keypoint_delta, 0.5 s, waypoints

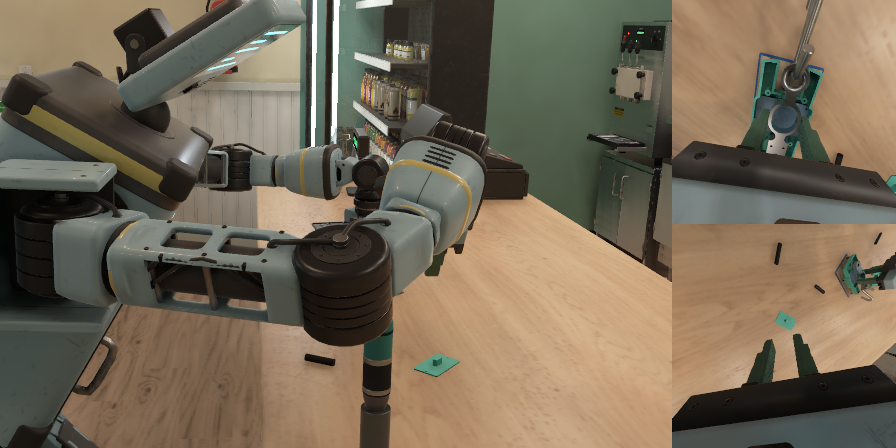R 148 338 1079, -5 86 51, -9 -51 85, 26. L 80 511 1578, 0 100 0, 68 1 -73, 40. Base. Camera 578, 1 26 97, 100 -2 0

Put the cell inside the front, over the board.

R500500500500500500499500500 L492513495495500510508500495 B500500500
